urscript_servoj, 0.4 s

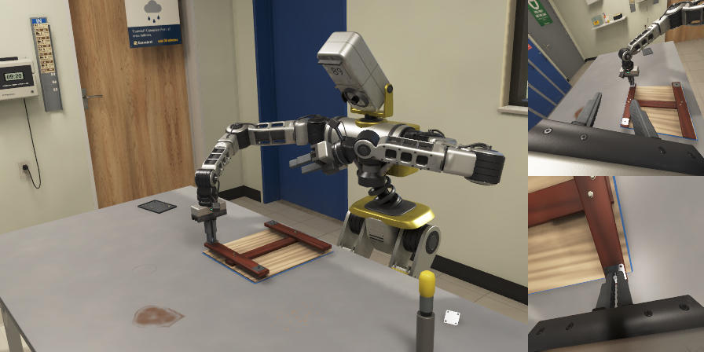R joints 86 56 -103 87 -90 74 -54, 479 -328 814, -1 1 -100, 100 -8 -1, 6. L joints 99 61 -84 123 -65 32 -47, 421 49 1115, 31 -87 -37, -87 -10 -49, 50. Torso joints 364. Base. Camera 1451 1092 1529, -62 -73 -29, -75 66 -5
servoj([1.5057, 0.9718, -1.7906, 1.5108, -1.5793, 1.2938, -0.9505]) # right
rq_move(242) # right
servoj([1.7204, 1.0717, -1.4633, 2.1449, -1.1391, 0.5612, -0.8143]) # left
rq_move(139) # left
set_torso([0.364])
set_base([0.000, 0.000, 0.0000])

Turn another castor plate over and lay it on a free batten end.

servoj([1.4898, 0.9678, -1.7934, 1.4984, -1.5840, 1.2768, -0.9571]) # right
rq_move(255) # right
servoj([1.7200, 1.0702, -1.4634, 2.1433, -1.1387, 0.5617, -0.8150]) # left
set_base([0.000, 0.000, 0.0003])
